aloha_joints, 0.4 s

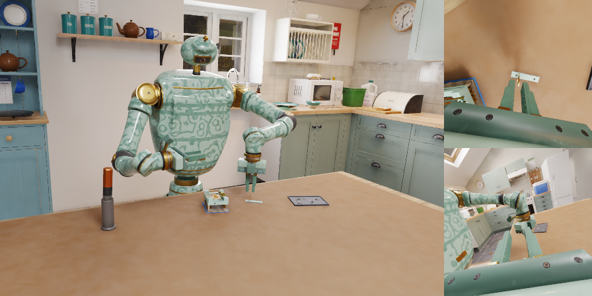R joints 31 26 -4 89 153 -107 -32, 485 -165 222, -4 100 5, 100 4 -8, 27. L joints 82 21 -89 92 105 -102 64, 489 68 59, 0 0 -100, 63 78 0, 14. Torso joints 276. Base. Camera 1618 -724 549, -84 49 -23, 49 87 4
[1.431, 0.375, -1.556, 1.598, 1.834, -1.787, 1.110, 0.12, 0.549, 0.450, -0.065, 1.560, 2.675, -1.865, -0.563, 0.24, 0.276, 0.000, 0.000, 0.000]

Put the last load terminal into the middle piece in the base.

[1.396, 0.372, -1.561, 1.581, 1.786, -1.756, 1.092, 0.12, 0.549, 0.450, -0.065, 1.560, 2.675, -1.865, -0.563, 0.24, 0.276, 0.000, 0.000, 0.000]
